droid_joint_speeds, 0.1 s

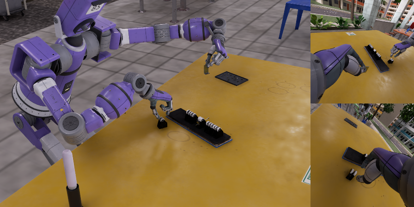R joints 94 23 -61 110 56 -72 15, 496 76 73, 5 8 -100, 50 86 9, 17, tips 15 24 124, 15 69 125, 6 43 74, -10 40 66. L joints 109 63 -56 39 127 -98 -29, 523 439 162, -30 -64 -70, -91 42 0, 0, tips 16 -42 123, 17 -53 124, 7 -45 63, -11 -43 56. Torso joints 290. Base. Camera 1268 -1135 905, -49 73 -48, 84 54 -3

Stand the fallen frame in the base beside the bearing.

[-0.11, -0.04, -0.09, 0.09, -0.19, 0.02, 0.12, 0.82, 0.000, 0.000, 0.000, 0.000, 0.000, 0.000, 0.000, 0.000, 0.000, 0.000, 0.000, 0.000, 0.00, 0.00, 0.00, 0.00, 0.00, 0.00, 0.00, 1.00, 0.000, 0.000, 0.000, 0.000, 0.000, 0.000, 0.000, 0.000, 0.000, 0.000, 0.000, 0.000, 0.000, 0.000, 0.000, 0.00]
